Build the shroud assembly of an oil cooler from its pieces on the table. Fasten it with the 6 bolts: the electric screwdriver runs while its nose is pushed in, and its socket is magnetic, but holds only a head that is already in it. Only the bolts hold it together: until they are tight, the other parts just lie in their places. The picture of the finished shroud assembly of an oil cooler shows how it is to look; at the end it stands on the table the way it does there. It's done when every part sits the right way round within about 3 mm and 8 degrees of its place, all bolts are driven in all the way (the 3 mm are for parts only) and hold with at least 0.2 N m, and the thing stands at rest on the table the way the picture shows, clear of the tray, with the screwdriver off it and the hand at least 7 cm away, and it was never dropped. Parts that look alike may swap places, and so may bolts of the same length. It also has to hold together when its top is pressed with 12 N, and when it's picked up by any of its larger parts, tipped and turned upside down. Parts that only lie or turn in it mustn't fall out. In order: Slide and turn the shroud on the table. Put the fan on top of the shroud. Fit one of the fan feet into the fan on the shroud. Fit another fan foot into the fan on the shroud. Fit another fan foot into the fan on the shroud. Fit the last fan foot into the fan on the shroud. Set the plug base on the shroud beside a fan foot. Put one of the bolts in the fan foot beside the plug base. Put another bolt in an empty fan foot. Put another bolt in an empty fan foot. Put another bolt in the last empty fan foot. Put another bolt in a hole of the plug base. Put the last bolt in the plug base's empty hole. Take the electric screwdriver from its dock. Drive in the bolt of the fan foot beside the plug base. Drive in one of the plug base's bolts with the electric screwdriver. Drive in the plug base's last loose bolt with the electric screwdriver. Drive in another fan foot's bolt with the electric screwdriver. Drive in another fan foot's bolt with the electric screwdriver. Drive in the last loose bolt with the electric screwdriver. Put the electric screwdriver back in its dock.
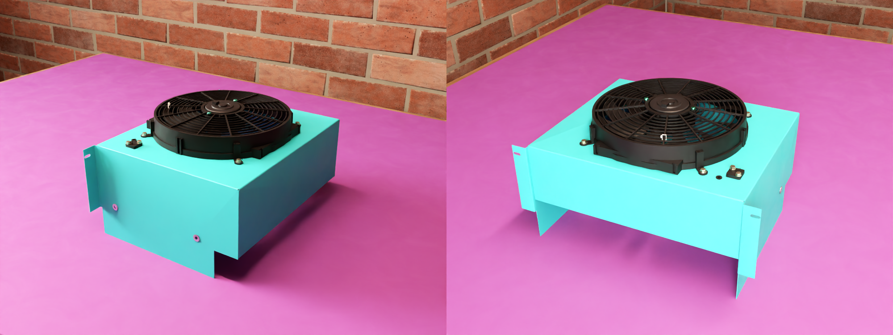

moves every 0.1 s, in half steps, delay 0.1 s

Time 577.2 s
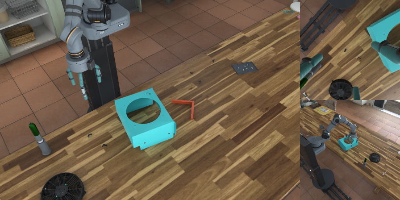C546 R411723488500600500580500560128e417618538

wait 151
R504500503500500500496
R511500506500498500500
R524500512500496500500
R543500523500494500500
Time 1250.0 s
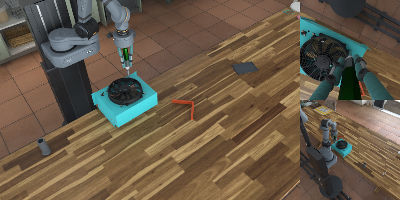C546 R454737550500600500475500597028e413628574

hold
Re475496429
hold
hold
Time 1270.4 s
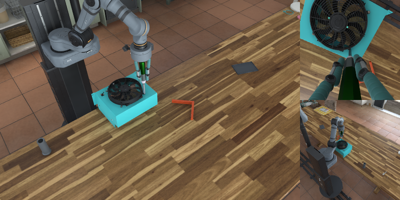C546 R477737519500600499475501597028e430637545

hold
R500506500
hold
hold
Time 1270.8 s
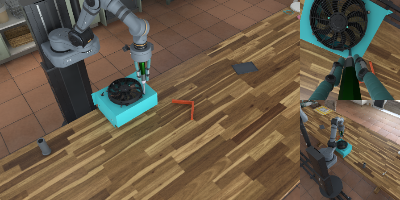C546 R477737519500600499475501597028e430638545

hold
hold
R500506498
hold
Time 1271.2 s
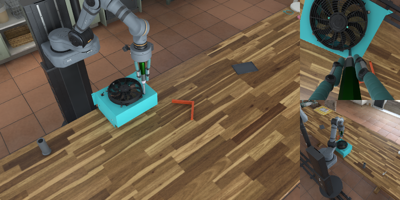C546 R477737519500600499475501597028e430638545

hold
R500506500
hold
hold
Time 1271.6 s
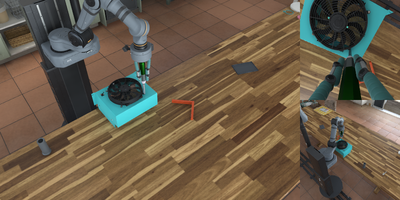C546 R477737519500600499475501597028e430638544

hold
hold
hold
hold
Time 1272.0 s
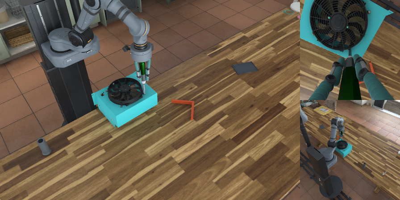C546 R477737519500600499474501597028e430638545

hold
hold
Re488504474
hold
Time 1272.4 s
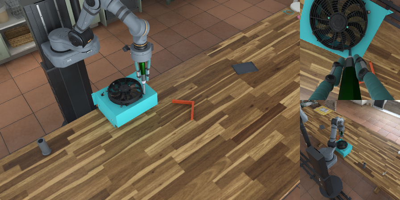C546 R477737519500600499475501597028e430638545

hold
hold
hold
R500504500
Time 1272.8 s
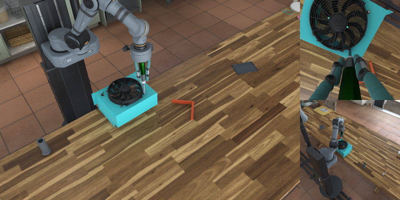C546 R477737519501600499475501597028e428638541

R500500500
R500496500
R500492500
R500484500
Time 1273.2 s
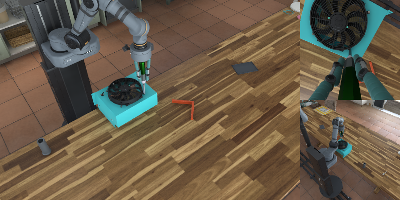C546 R477737519500600499475501597028e428638541

R493466495500502500500
R482442485498508500500
R465440468500518500500
R443464450500532500500
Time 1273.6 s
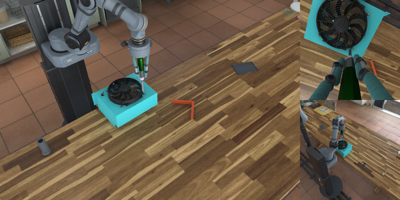C546 R474728517500600499480501598028e425636542

R427486437500542500500
R419492436500544500500
R419496436500544500500
R425500439500544500500
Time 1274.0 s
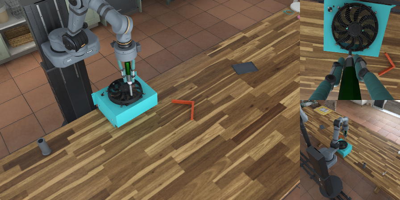C546 R458724504501600499510501599028e414633538

R439508450500534502500
R464520470500518502500
R485526490
R498520500
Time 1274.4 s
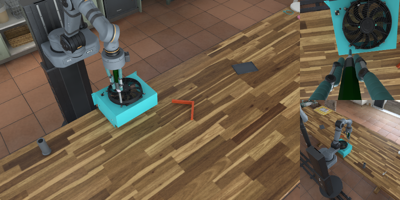C546 R447728495500600499531501595028e408632533

R500510500
R500502500
hold
hold
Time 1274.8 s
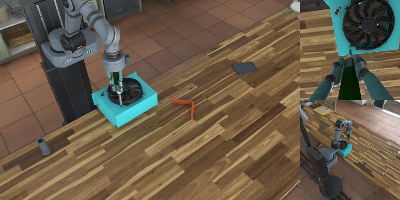C546 R447730494500600499531501595028e409632532

hold
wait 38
R500500502500506500500
R500502502500514500500
R497504504500524500500
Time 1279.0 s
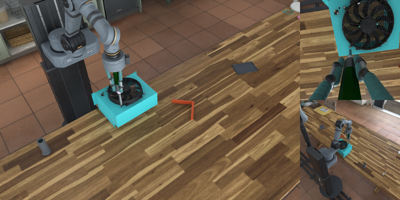C546 R447730495500600499534501594028e409632533

R497504504500536500500
R497504506500544500500
R499506506500548500500
R497506506500548498500
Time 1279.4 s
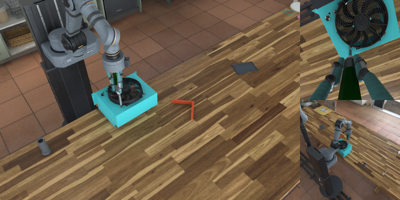C546 R447732496500600499559501581028e409632533

R497506506500540498500
R497506504500522500500
R500506500
R500504500
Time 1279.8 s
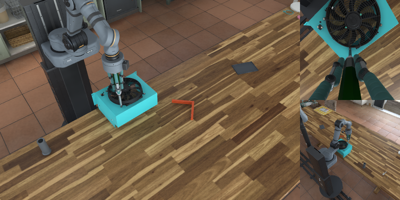C546 R447734496500600499576500564028e410632534

R500502500
hold
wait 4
R500500502
R500502500
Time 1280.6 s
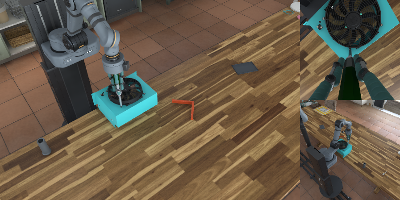C546 R447734496500600499576500565028e410633534

R500502500
hold
R498500502
R498502502
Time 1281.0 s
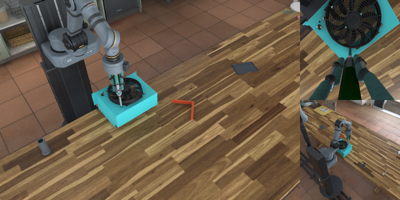C546 R447735496500600499576500565028e410633534

R500498500
hold
hold
hold
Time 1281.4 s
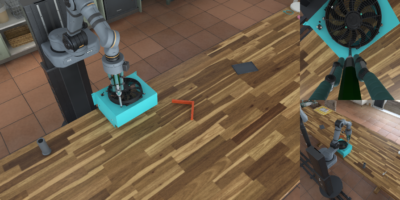C546 R447735496500600499576500565028e410633534

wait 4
R498500500
R500500500
R502502502
hold
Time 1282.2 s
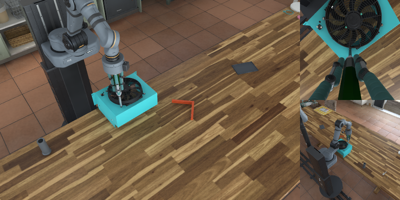C546 R446735496500600499576500565028e410633534

R500500502
hold
R496500499
hold
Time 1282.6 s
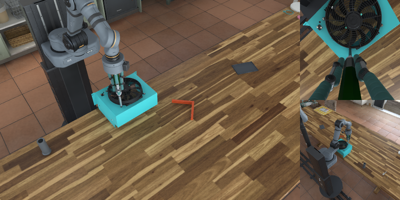C546 R446735497500600499576500565028e410633534

hold
R498500502500490500500
R500500502500476500500
R502500502500466502500
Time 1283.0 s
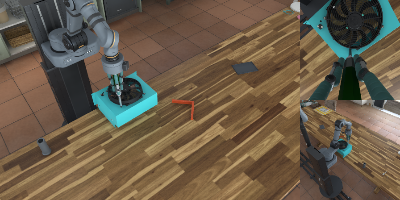C546 R446735497501600499572500569028e410632534

R502500502500464502500
R500500502500464500500
R498500502502464500500
R498500502502464500500
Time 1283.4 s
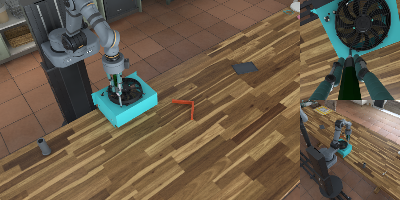C546 R446735497500600499551501586028e409632534

R498500500500464500500
R498500502500464500500
R498500500502464500500
R500500500502464500500
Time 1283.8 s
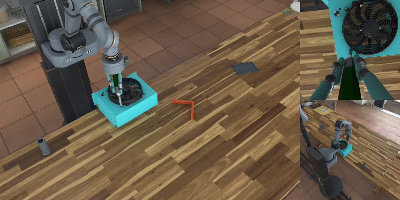C546 R446735497501600499525501597028e408632533

R500500502500464502500
R500500502500464502500
R500500502502464500500
R500502500502464500500
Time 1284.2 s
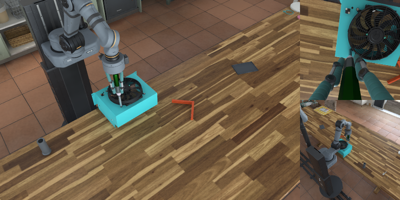C546 R446735497500600499497501600028e408632532

R498502500502464500500
R500500500502474500500
hold
R500500498
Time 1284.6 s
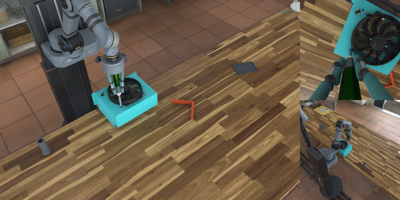C546 R446735497501600500475501597028e407633531

R500500498500500500500
hold
R502500498
hold
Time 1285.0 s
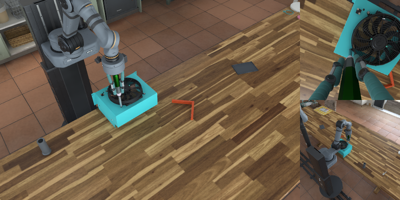C546 R446736496501600499475501597028e407633531

R500500500
hold
hold
hold
hold
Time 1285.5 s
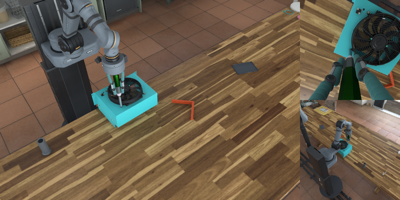C546 R446736496501600500475501597028e408633531

hold
hold
hold
Re495502491
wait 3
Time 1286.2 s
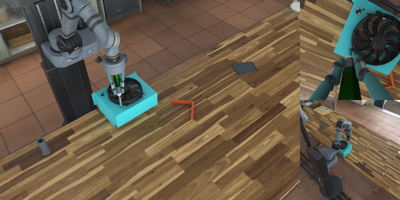C546 R446736496501600500475500597028e407633530

R500500500
hold
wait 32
R500502500
R500504498
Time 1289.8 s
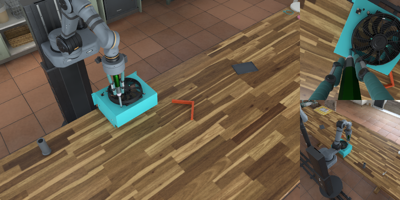C546 R446736496501600500475500597028e407633530

hold
R500506498
hold
hold
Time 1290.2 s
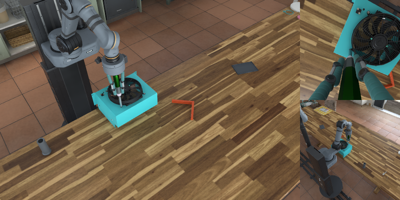C546 R446736496501600500475500597028e407633529

hold
hold
R500506500
hold
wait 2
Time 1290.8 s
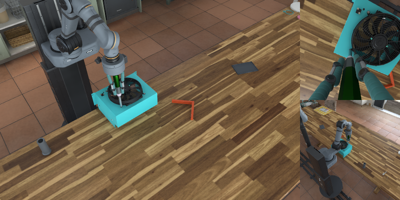C546 R446736496501600500475500597028e407633529

hold
hold
R500506498
hold
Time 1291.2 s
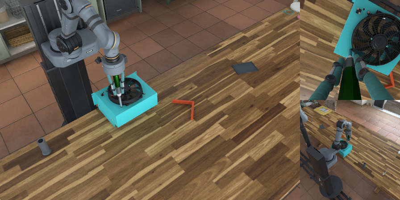C546 R446736496501600500475500597028e407633529

hold
R500506500
hold
hold
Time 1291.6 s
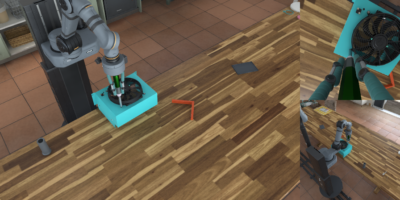C546 R446736496501600500475500597028e407633529

hold
hold
R500506498
hold
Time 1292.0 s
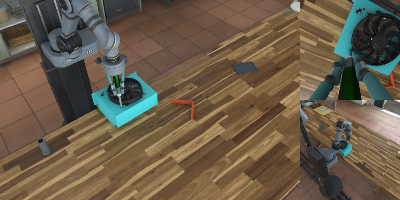C546 R446736496501600500475500597028e407633529

hold
R500506500
hold
hold
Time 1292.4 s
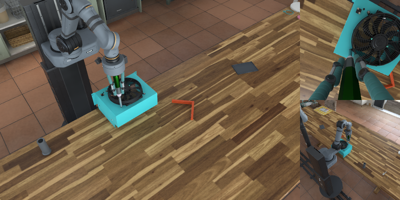C546 R446737496501600500475500597028e407633529

R502506498
hold
R500506500
R500506500
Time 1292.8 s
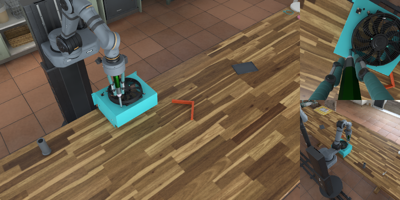C546 R446737496500600500475500597028e408633529

hold
hold
R500508498
hold
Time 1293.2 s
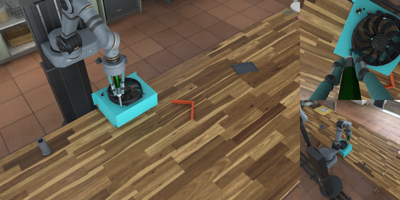C546 R446737496501600500475500597028e407633529

hold
hold
hold
hold
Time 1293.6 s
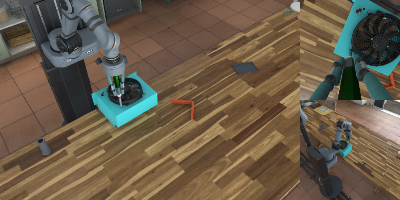C546 R446737496501600500475500597028e407633529

hold
hold
hold
R500506500
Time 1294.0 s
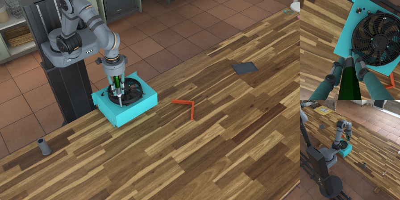C546 R446737496501600500475500597028e407633529

hold
hold
R500506498
hold
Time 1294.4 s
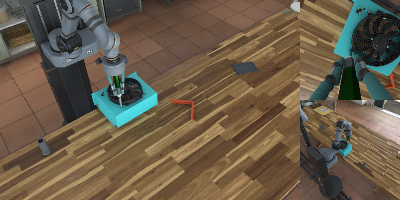C546 R446737496501600500475501597028e407633529

Re497504491
hold
hold
hold
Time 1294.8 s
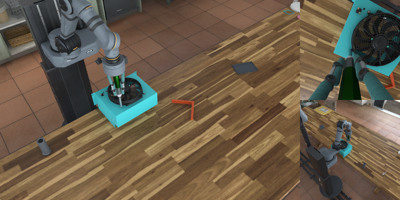C546 R446737496501600500475500597028e407634528

hold
hold
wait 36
R500502498
R500498500
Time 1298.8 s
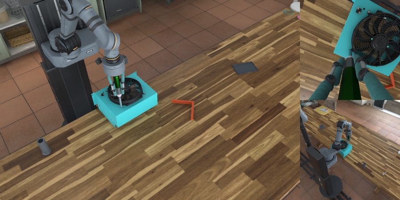C546 R446737496501600500475500597028e407634528

R500492500
R500484500
R494470497
R474452488
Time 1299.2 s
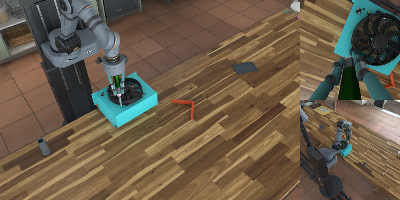C546 R446736496500600500475500597028e406633529

R449446477
R427466466
R411490459
R407504459
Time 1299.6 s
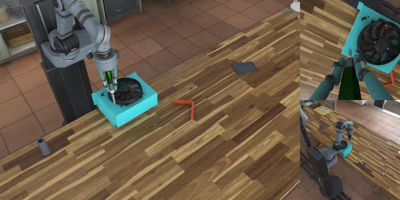C546 R436726492501600499475501597028e397631530

R407504461
R405504460
R404502458
R406504456
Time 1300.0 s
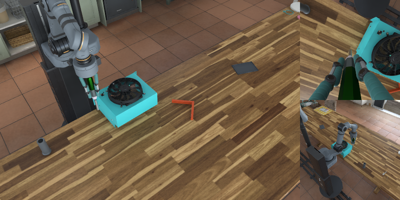C546 R416727482501600500475500597028e385629527

R408504457
R408506457
R406508456
R406506456
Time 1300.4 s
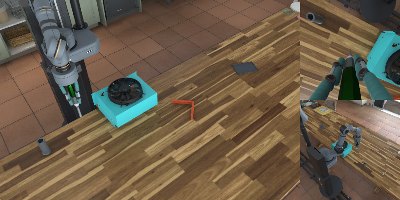C546 R395729473501600500475500597028e375630522

R406504456
R408504455
R410504455
R410506457
